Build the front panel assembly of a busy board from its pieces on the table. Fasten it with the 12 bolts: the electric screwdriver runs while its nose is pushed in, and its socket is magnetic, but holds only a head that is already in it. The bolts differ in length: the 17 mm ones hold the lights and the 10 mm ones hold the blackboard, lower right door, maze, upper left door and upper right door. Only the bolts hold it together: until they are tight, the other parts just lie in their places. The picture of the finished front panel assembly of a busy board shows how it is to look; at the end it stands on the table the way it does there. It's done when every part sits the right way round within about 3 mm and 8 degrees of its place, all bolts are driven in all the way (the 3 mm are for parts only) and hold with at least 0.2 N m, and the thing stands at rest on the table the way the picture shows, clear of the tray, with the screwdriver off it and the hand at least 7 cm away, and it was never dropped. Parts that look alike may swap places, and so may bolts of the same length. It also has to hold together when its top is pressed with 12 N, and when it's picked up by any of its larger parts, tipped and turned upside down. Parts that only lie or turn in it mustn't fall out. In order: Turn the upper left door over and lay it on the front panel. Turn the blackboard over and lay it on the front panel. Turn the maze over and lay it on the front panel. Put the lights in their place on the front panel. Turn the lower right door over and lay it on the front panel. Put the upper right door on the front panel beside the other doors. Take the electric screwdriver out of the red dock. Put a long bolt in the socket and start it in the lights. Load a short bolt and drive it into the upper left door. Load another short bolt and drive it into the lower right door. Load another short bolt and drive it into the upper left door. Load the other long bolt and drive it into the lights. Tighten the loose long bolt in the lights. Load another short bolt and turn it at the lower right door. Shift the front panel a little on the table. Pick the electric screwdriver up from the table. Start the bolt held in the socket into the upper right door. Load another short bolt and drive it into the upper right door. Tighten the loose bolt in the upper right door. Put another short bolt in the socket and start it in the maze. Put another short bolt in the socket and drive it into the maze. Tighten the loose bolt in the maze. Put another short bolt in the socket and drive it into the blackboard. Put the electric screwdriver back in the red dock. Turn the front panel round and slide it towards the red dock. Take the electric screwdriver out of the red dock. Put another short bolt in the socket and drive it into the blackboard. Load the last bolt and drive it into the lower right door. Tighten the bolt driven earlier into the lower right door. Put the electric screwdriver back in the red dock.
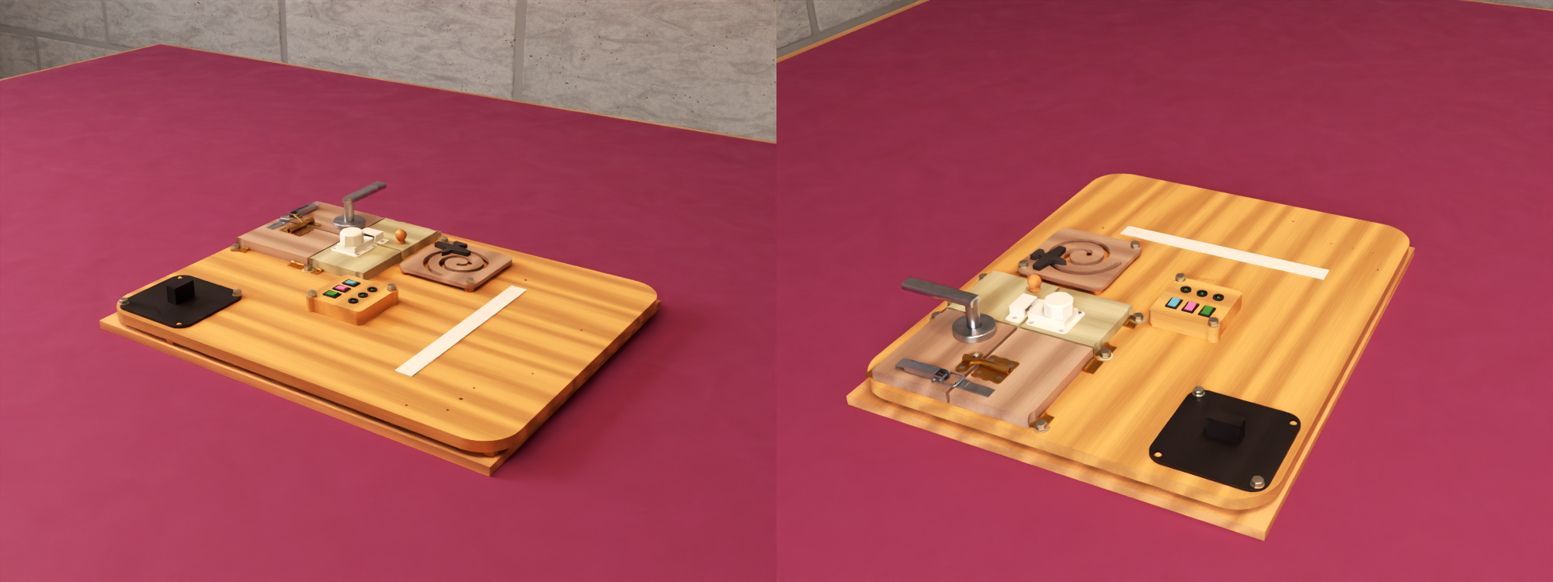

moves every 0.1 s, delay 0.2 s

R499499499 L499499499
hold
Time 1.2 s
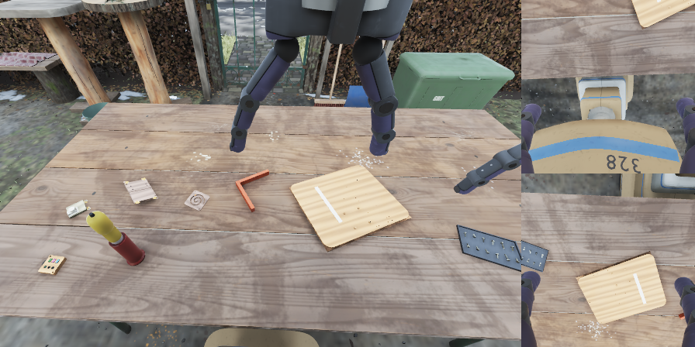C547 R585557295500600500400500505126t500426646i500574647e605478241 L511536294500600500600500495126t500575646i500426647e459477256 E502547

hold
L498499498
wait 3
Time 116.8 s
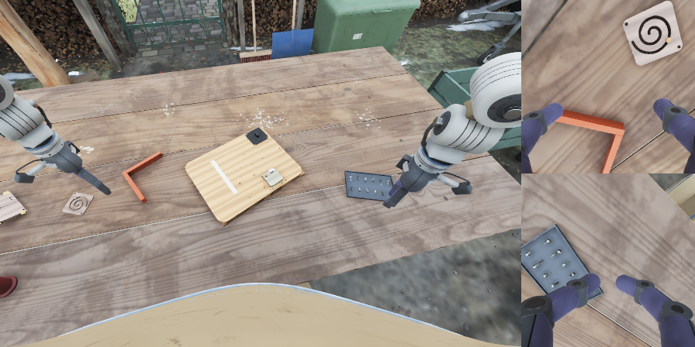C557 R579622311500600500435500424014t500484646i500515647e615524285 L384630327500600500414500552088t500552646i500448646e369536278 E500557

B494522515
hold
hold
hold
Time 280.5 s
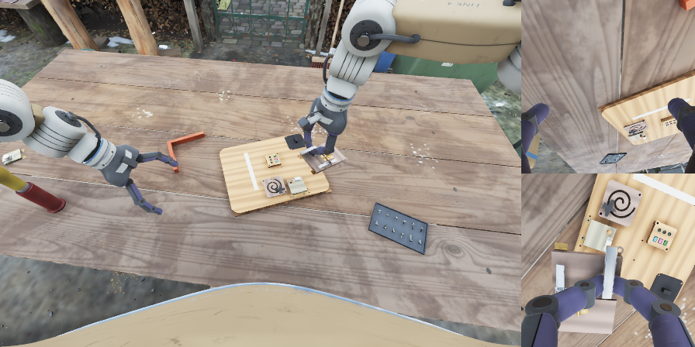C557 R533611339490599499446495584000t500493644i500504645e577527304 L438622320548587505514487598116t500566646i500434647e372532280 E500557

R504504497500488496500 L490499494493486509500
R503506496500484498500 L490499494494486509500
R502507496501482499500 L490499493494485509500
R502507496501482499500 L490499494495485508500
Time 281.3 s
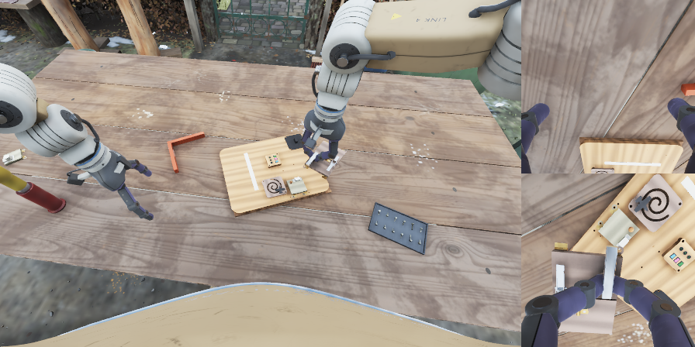C557 R535617338502600500416502554000t500493644i500504645e571527304 L426624315521598503468504595116t500566646i500434647e375528283 E500557

R502507497501482500500 L490499494497484509500
R502507497501482500500e498499500 L491499494498486508500
R502507496500481500500 L492499495498488508500
R502506496500482500500 L494499496498491506500
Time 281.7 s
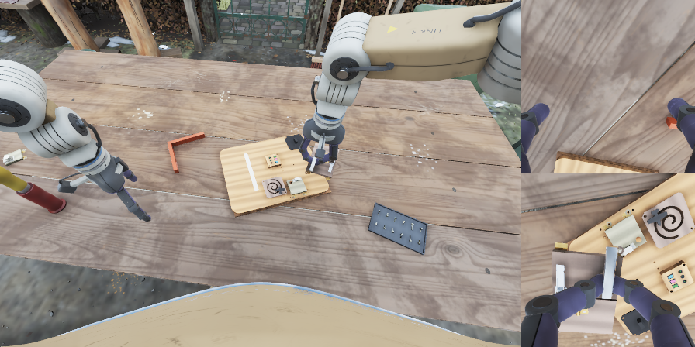C557 R535621337502600501405502532000t500493644i500504645e572528305 L422624313509600502448503586116t500566646i500434647e377527285 E500557

R502507496500482500500 L497499497499494504500
R502507496500481500500
R502507496501482499500
R502506496501483499500 L501498499500500500500
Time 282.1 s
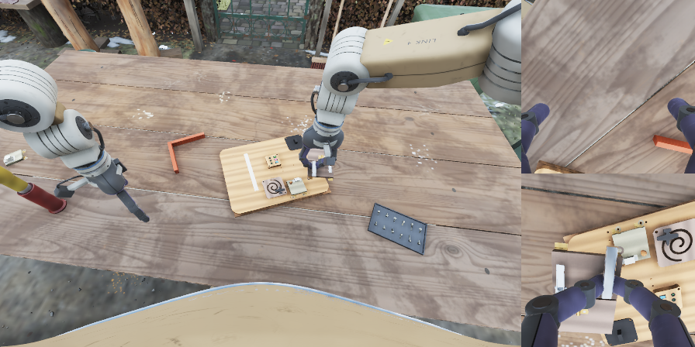C557 R535625336502600501400502501000t500493644i500504645e572528305 L418625312500600500436500577116t500566646i500434647e379527287 E500557

R502505497500486500500
R502503498500489500500
R502501498500493500500 L501499499
hold
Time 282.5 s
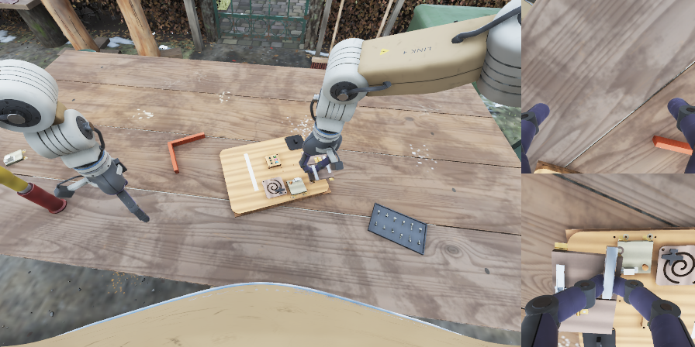C557 R536628336502600502402502478000t500493644i500504645e571529305 L418625312500600500436500577116t500566646i500434647e380527287 E500557

hold
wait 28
R501500499500499500500
R501503499500498501500
R501508499499498502500
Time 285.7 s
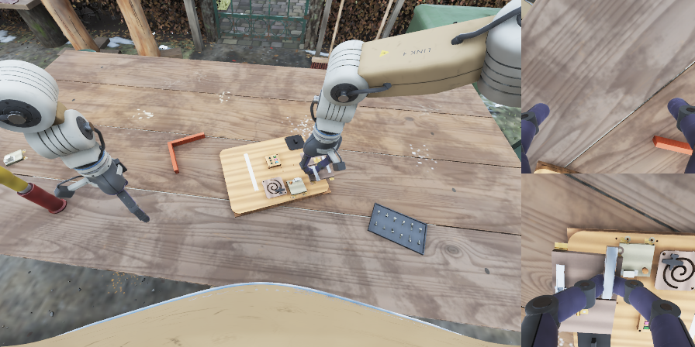C557 R536629335502600502403503474000t500493644i500504645e571529305 L418625312500600500436500577116t500566646i500434647e380527287 E500557

R502514500498497502500
R503518500498496502500
R503517500499497502500
R502515499500498502500
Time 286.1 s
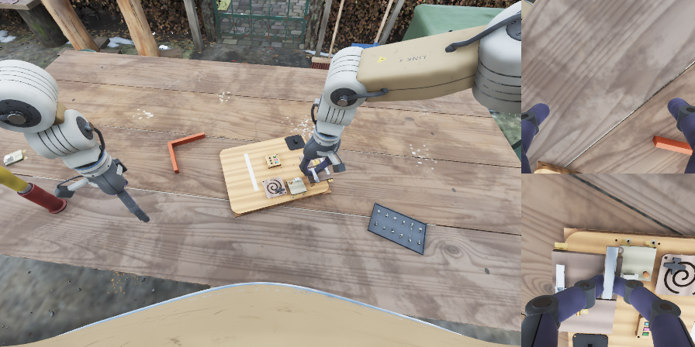C557 R536633335500600500404500471000t500493644i500504645e571532305 L418625312500600500436500577116t500566646i500434647e380527287 E500557

R501509499
R501504499
R501501499
hold
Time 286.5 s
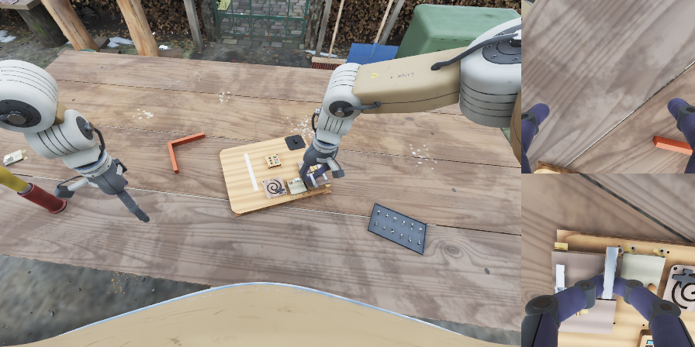C557 R536639336498600498406497467000t500493644i500504645e571537305 L418625312500600500436500577116t500566646i500434647e380527287 E500557

hold
R501498498
hold
hold
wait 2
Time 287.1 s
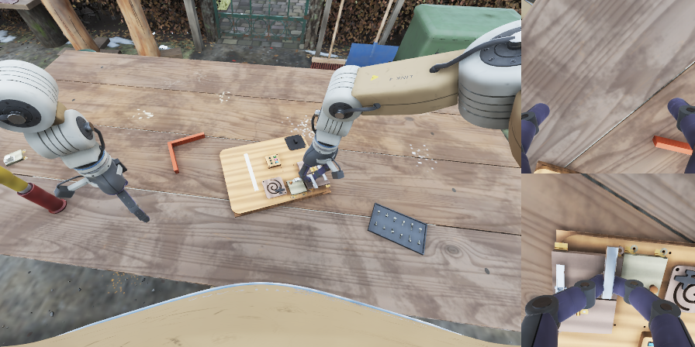C557 R536640336498600499405497467000t500493644i500504645e571538305 L418625312500600500436500577116t500566646i500434647e380527287 E500557

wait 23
R501499499
R501501499
R500502498
R500503498
R501503499
R501502499
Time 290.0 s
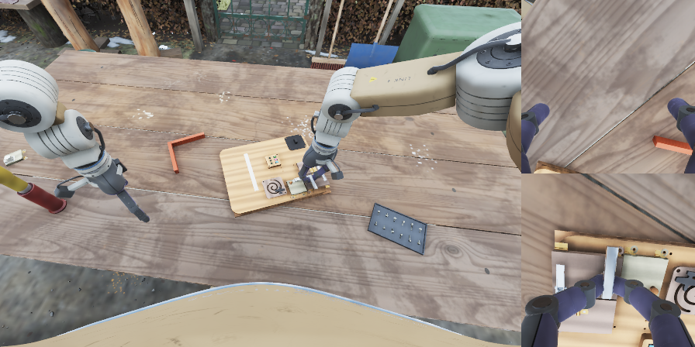C557 R536641336498600499405497467000t500493644i500504645e571539305 L418625312500600500436500577116t500566646i500434647e380527287 E500557

R500501499t500518490i500476486
R500501498
R501501498
R501501499
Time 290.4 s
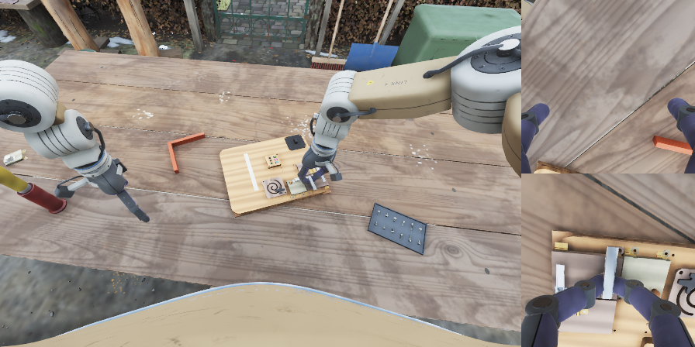C557 R536643336498600499405497468000t500493644i500504645e570540305 L418625312500600500436500577116t500566646i500434647e380527287 E500557

R501500499
hold
hold
hold
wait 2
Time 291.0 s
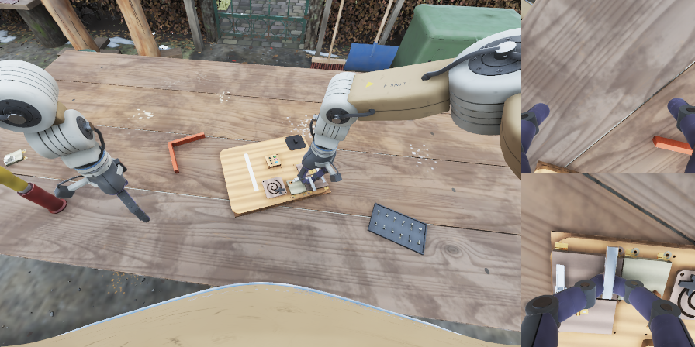C557 R536643336498600499405497467000t500492644i500505645e570540305 L418625312500600500436500577116t500566646i500434647e380527287 E500557

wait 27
Rt500515492i500480489
Rt500506497i500492496
Rt500499500i500501500
Rt500497500i500503500
Rt500495500i500504500
hold
hold
Ri500502501
hold
Rt500499501
Rt500496501i500507501
Rt500495501i500509501
Rt500493502i500510501
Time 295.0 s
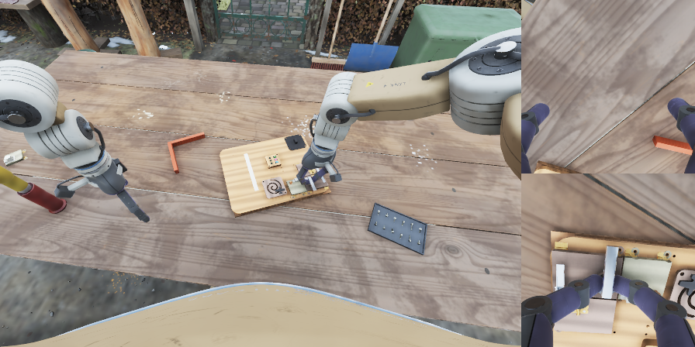C557 R536643336498600499405498467004t500488644i500509645e570540305 L418625312500600500436500577116t500566646i500434647e380527287 E500557

Rt500499501i500509501
Ri500502501
Ri500498500
Ri500497500
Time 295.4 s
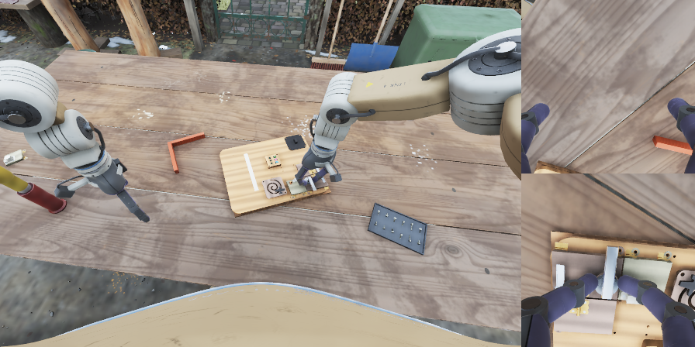C557 R536644336498600499405498467019t500482646i500518646e570540305 L418625312500600500436500577116t500566646i500434647e380527287 E500557

R501498499
R501497499
R501495499
R501493498
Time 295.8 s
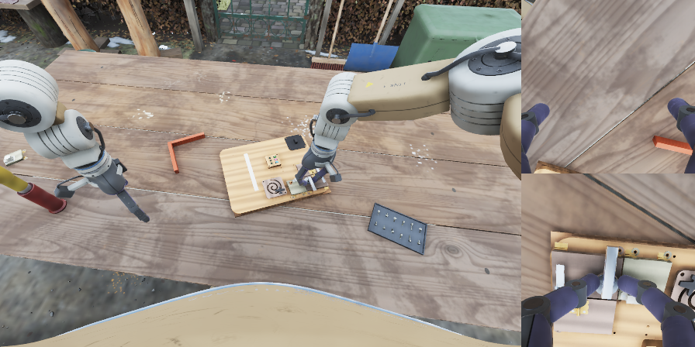C557 R536644336498600499405498467016t500484646i500517646e570540305 L418625312500600500436500577116t500566646i500434647e380527287 E500557

R501490499
R501485499
R501480498
R501476498
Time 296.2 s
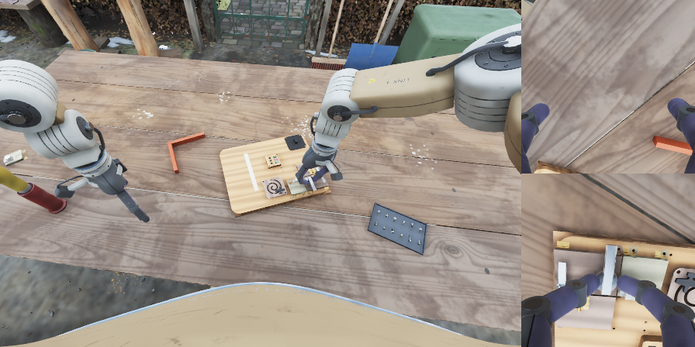C557 R536641336498600499405498467016t500484646i500516646e571539305 L418625312500600500436500577116t500566646i500434647e380527287 E500557

R501483499
R501493499
hold
hold
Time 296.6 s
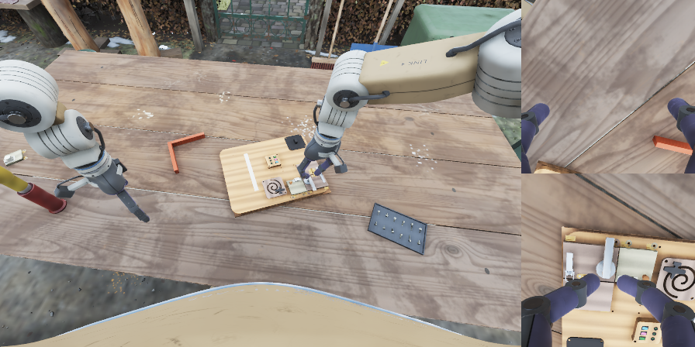C557 R536633336498600499405498467016t500484646i500516646e573533305 L418625312500600500436500577116t500566646i500434647e380527287 E500557

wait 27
Lt500499500
R502495498500499500500 L498495500500499500500i500501500
R502490498 L494491501500498500500t500498500
R507485495500498500500 L488484503500497500500t500496501i500505501
R515482491500495500500 L480476505500495500500t500488502i500517503
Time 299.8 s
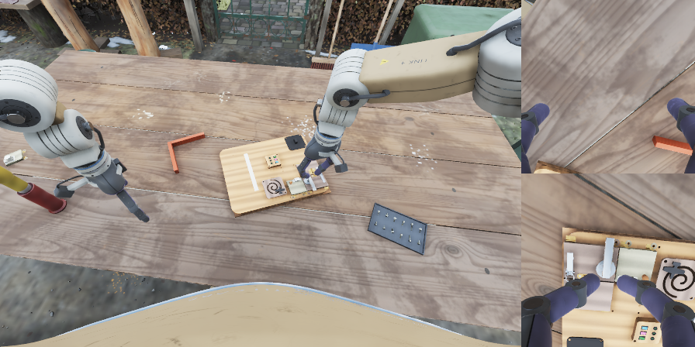C557 R536633335498600499406498467016t500484646i500516646e573533305 L418624312500600500436500577115t500566646i500434647e379526287 E500557

R525485485501491500500 L475469508500493500500t500479502i500531502
R534491479501488500500 L472466509500492501500t500469499i500547496
R541495476500486500500e536488490 L471465510500491501500i500534495
R544497474500485499500 L470463512500491501500t500512498i500484498
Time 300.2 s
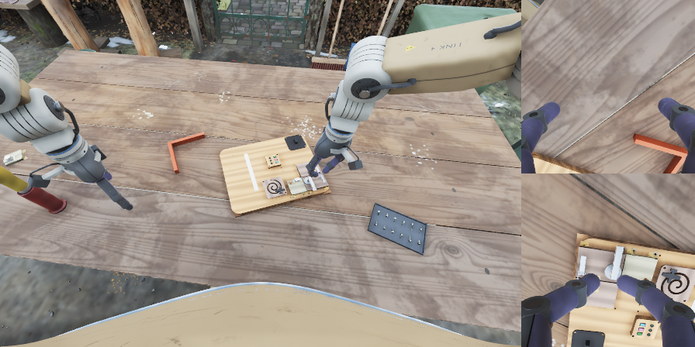C557 R542626332498600500408498460016t500484646i500516646e581527303 L410615315501600500430500572087t500553648i500450649e375522281 E500557

R543498474500485499500e539497484 L470464511500491501500i500467500e501482492
R544499474500484499500 L470464510500491501500t500516499i500476500
R541498476499485499500e538505480 L473465509500492501500i500489499e506480496
R539497478500486499500e536508479 L473467509499493500500i500498499e509477500
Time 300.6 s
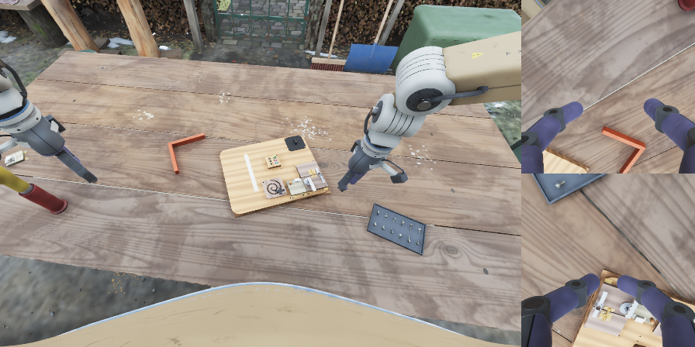C557 R560626321499600500420499441016t500484646i500516646e599524297 L396601320500600500421500562073t500549647i500460648e371516275 E500557

R531499482500489499500 L478474508500494501500i500497500
R521499488500492499500e518508487 L485482505500496501500t500501500
R512499493 L492490502500498501500t500501500
L497496500500499501500
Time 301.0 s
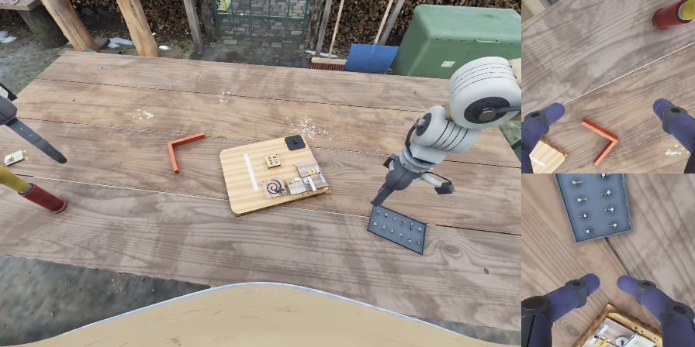C557 R575625312499600500433500426016t500484646i500516646e614526288 L385588325501600500415501553086t500552646i500450647e373508273 E500557

hold
hold
hold
hold
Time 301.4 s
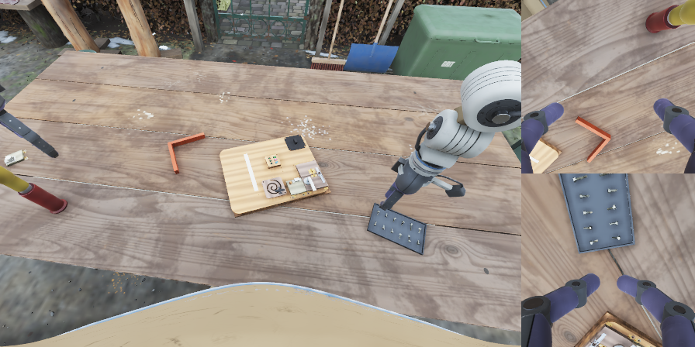C557 R578625311500600500436500423016t500484646i500516646e617527286 L383586325500600500414500551088t500553646i500448647e373507273 E500557

L501498499
R501498499 L501497499
Re501505499 Le505503502
hold
Re501509498 Le507507501
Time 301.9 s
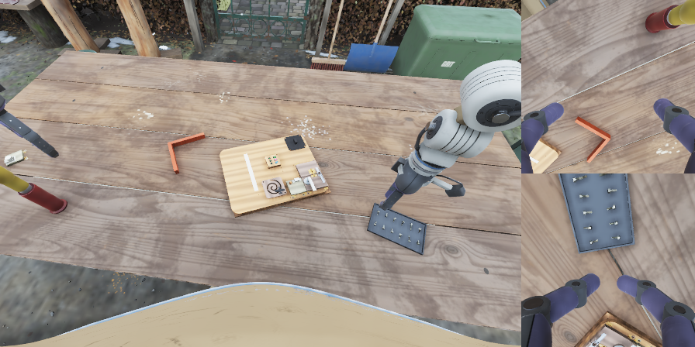C557 R578625311500600500436500424016t500484646i500516646e617527286 L383585325500600500414500551088t500553646i500448647e374507273 E500557

R500498500 Le508505501
L500500498
R500499499 Le507503502
hold
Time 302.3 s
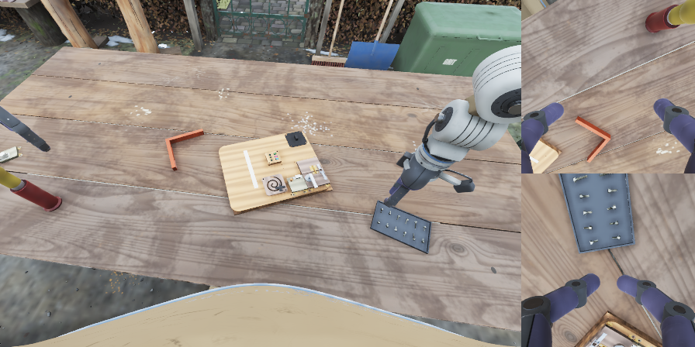C557 R578619310500600500436500424016t500484646i500516646e618524284 L383579325500600500414500551088t500553646i500448647e375503272 E500557

hold
hold
hold
hold
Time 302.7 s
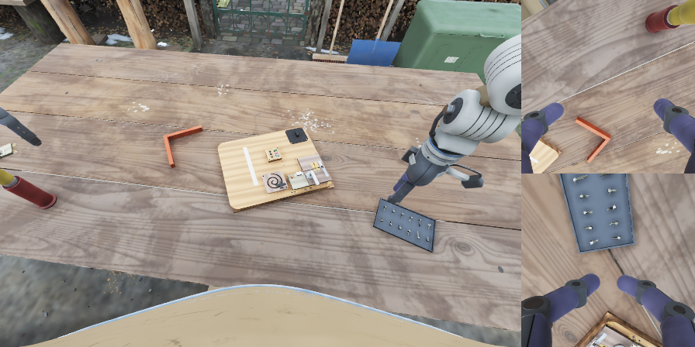C557 R578616310500600500435500424016t500484646i500516646e618522283 L383575325500600500414500551088t500553646i500448647e376500271 E500557

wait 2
B500502500
B501508499
B501516497
B501525495
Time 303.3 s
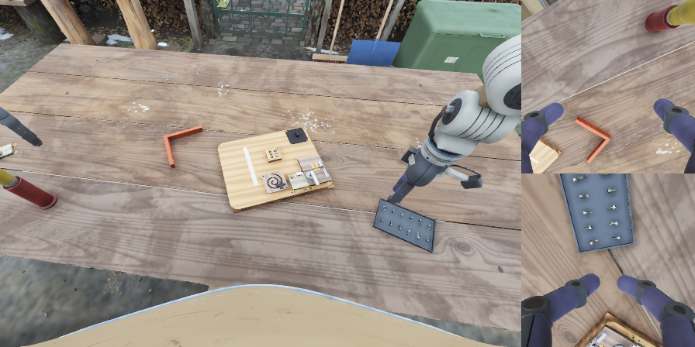C557 R578616310500600500435500424016t500484646i500516646e618523283 L383576325500600500414500551088t500553646i500448647e376500272 E500557

B502534494
B503541493
B504547492
B504554491
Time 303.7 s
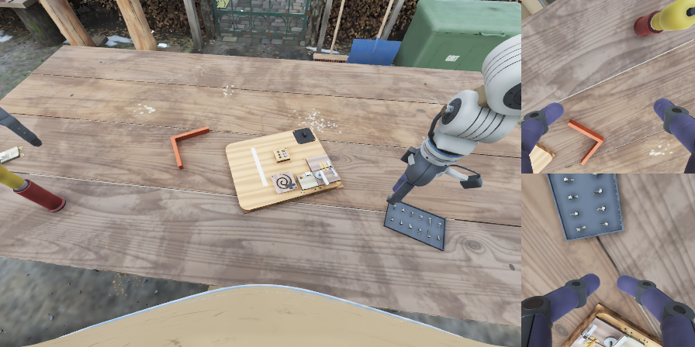C557 R578616310500600500435500424016t500484646i500516646e617523284 L382576325500600500414500551088t500553646i500448647e375501272 E500557

B504559491
B505564490
B505567489
B505570488
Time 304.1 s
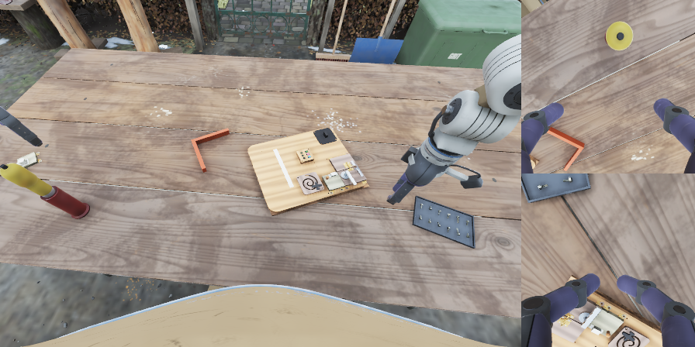C557 R578616310500600500435500424016t500484646i500516646e617523283 L383576325500600500414500551088t500553646i500448647e376500272 E500557

B505571488
B505569488
B505570488
B505566489
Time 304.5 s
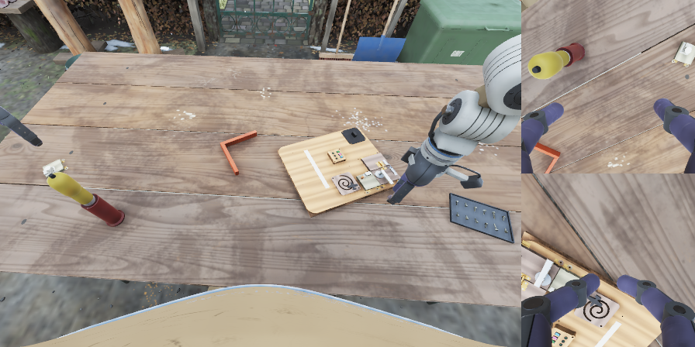C557 R578616310500600500435500424016t500484646i500516646e619523283 L383576325500600500414500551088t500553646i500448647e377500272 E500557

B505562490
B504557491
B503552491
B503547492
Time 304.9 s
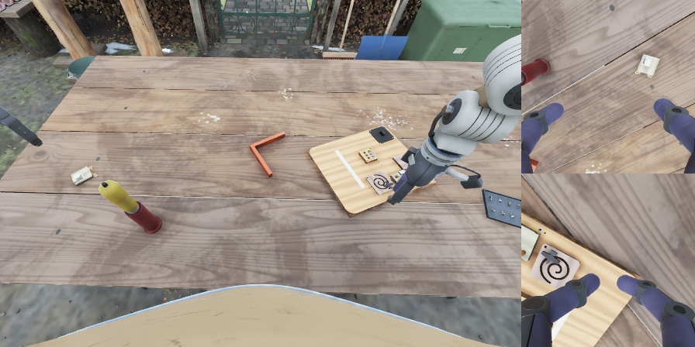C557 R578616310500600500435500424016t500484646i500516646e616523283 L383576325500600500414500551088t500553646i500448647e374500272 E500557

B503539493
B502531495
B502523497
B501514498
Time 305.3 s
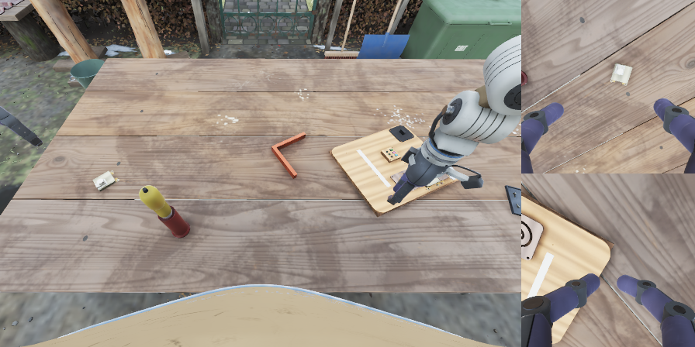C557 R579616310501600500435500424016t500484646i500516646e619523283 L383576325500600500414500551088t500553646i500448647e377500272 E500557

hold
hold
hold
hold
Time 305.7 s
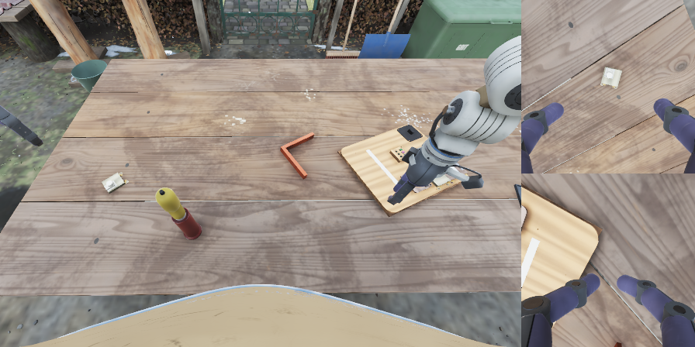C557 R579616310500600500435500424016t500484646i500516646e619523283 L383576325500600500414500551088t500553646i500448647e377500271 E500557

hold
hold
hold
hold
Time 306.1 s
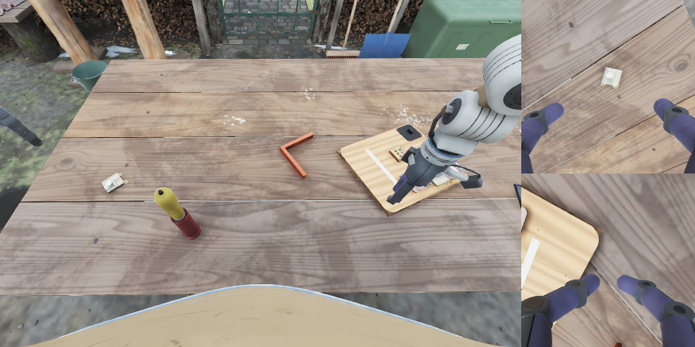C557 R578616310500600500435500424016t500484646i500516646e618523283 L383576325500600500414500551088t500553646i500448647e376501272 E500557

hold
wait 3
L501503499
L501510499
L500522499
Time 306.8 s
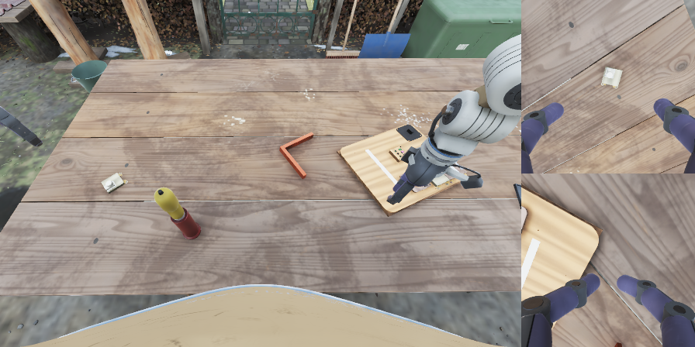C557 R578616310500600500435500424016t500484646i500516646e618523283 L383576325500600500414500551088t500553646i500448647e376500272 E500557

L500534499
L500541499
L500547498
L500549499
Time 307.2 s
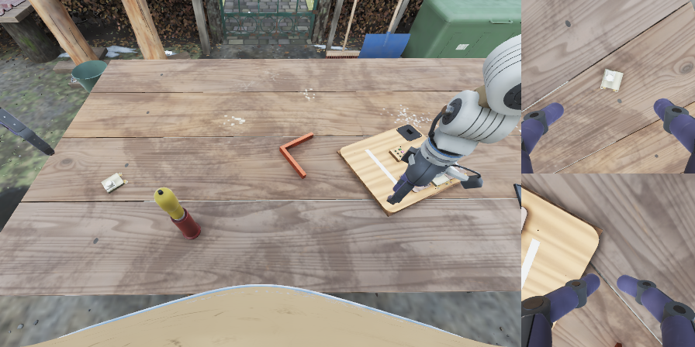C557 R578616310500600500435500424016t500484646i500516646e618523283 L383585325500600500414500551088t500553646i500448647e374505273 E500557

L501549500e496530510
L501546499e496533509
L500543499e497533507
L500533499
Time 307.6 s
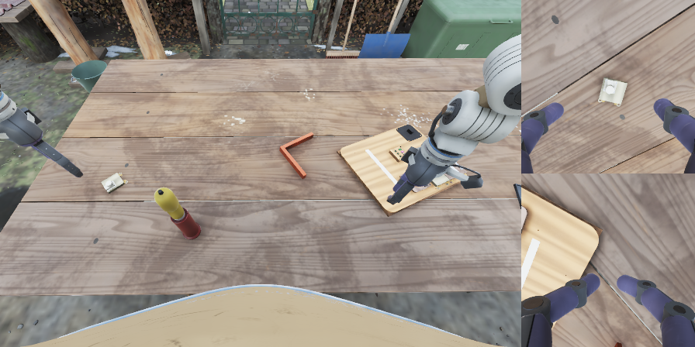C557 R578616310500600500435500424016t500484646i500516646e618523283 L383607325500600499414500551088t500553646i500448647e372517276 E500557

L500521499
L501509499
L501503499
hold
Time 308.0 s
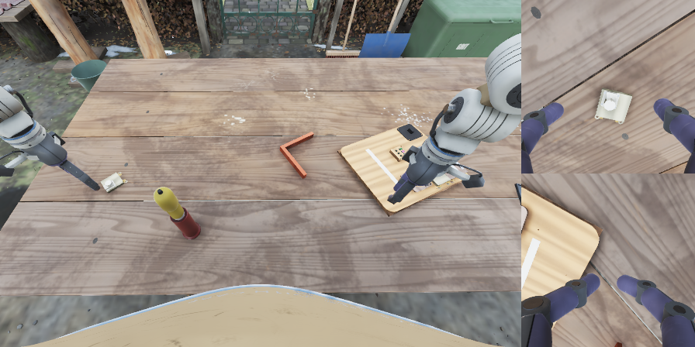C557 R578615310500600500435500424016t500484646i500516646e618522283 L383621325500600499414500551088t500553646i500448647e371526278 E500557

hold
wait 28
L501499499500501500500t500497500i500502500
L501500500500505500500t500491500i500511500
L502501502500510500500t500483500i500523499e504505506
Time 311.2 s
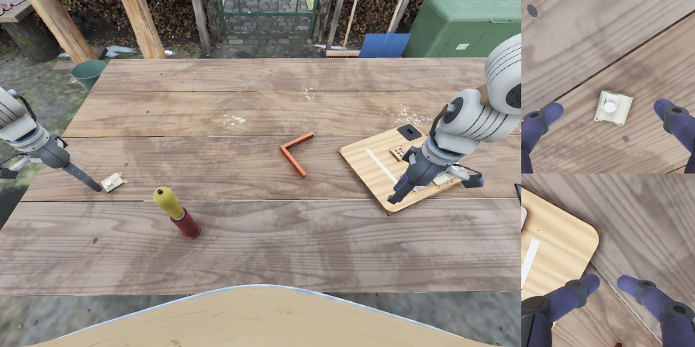C557 R578615310500600500435500424016t500484646i500516646e618522283 L383622325500600500414500551088t500553646i500448647e371527278 E500557

L504503505500516500500t500473496i500538493
L505505507500522500500t500473494i500537490
L506506508500526500500t500469490i500537485e509507511
L506507508501527500500t500480494i500521492
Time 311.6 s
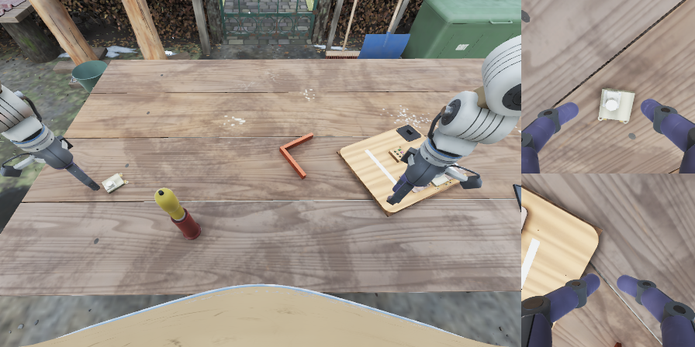C557 R578616310500600500436500424016t500484646i500516646e618523283 L383624326500600500420500560060t500540646i500463646e372529280 E500557

L505508507501525500500t500509506i500482509
L504509506500521500500t500513507i500479511
L504512503500514501500
L503512502501509500500e505513506
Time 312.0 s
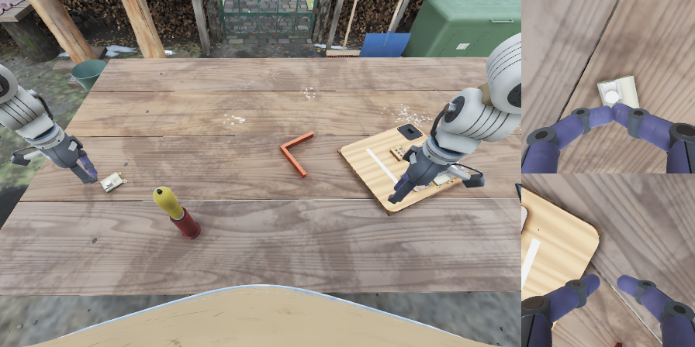C557 R578615310500600500435500424016t500484646i500516646e618522283 L386627331500600500452500588000t500512641i500496638e375530284 E500557

L501510500501504500500
L499507498
hold
hold
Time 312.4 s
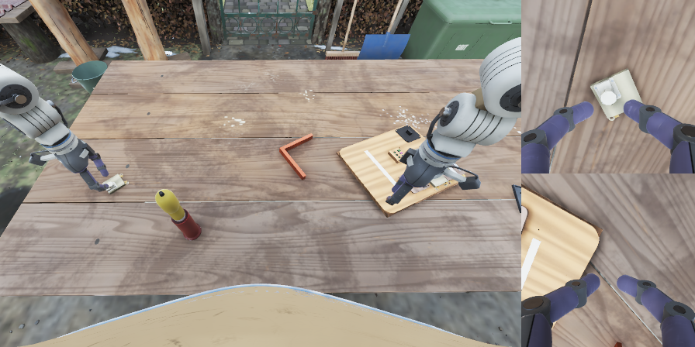C557 R578618310500600500436500423016t500484646i500516646e618523284 L387635332500600500466500594029t500523646i500478646e378536286 E500557

L501498499
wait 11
L501499499
L500501499
L500504499
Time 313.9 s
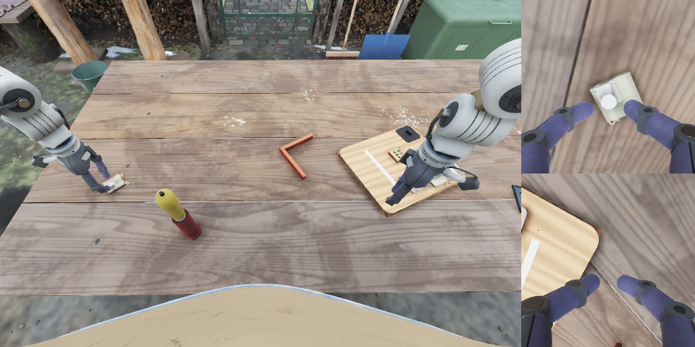C557 R578618310500600500435500424016t500484646i500516646e618523283 L387636332500600500465500594029t500523646i500478646e377537286 E500557

L501506499499500501500
L501507499
L501507499500500500500
L501505499
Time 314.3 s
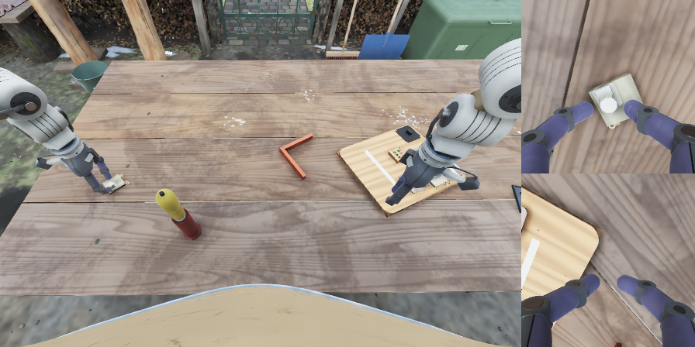C557 R578618310500600500435500424016t500484646i500516646e618523284 L387638332499600500465500594029t500523646i500478646e379538287 E500557

hold
L500499499
Lt500496500i500504500
hold
Lt500496500i500504500
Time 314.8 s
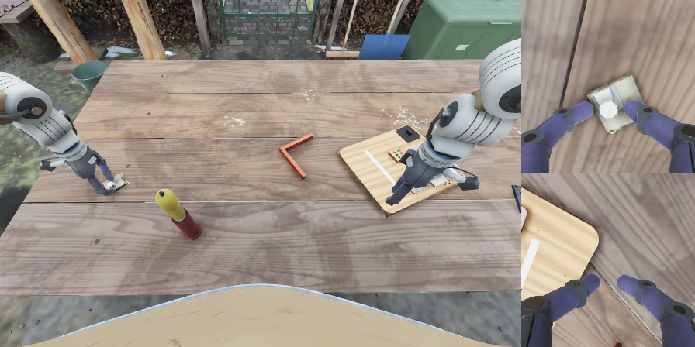C557 R578618310500600500436500424016t500484646i500516646e618523283 L387640332499600500465500594029t500523646i500478646e379540288 E500557

Lt500496500i500504500
Lt500496500i500504500
Lt500496500i500504500
Lt500496500i500504500
